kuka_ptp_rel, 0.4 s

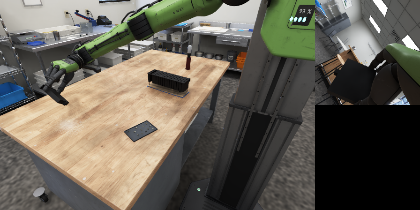R joints -14 68 29 74 41, 359 -683 316, 75 -9 -66, 61 48 63, 48, tips 15 4 124, 15 91 126, 6 45 63, -10 43 56. Torso joints 852. Base. Camera 653 -81 606, -73 -42 -54, -50 87 0

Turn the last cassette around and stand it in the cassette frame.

PTP_REL {A1 -0.04, A2 -0.35, A3 1.49, A4 -1.65, A5 -0.31}
GRIP(33.2)
SET_torso({t1 3.9})
SET_base({forward -75.9, left 0.1, turn_left -0.28})
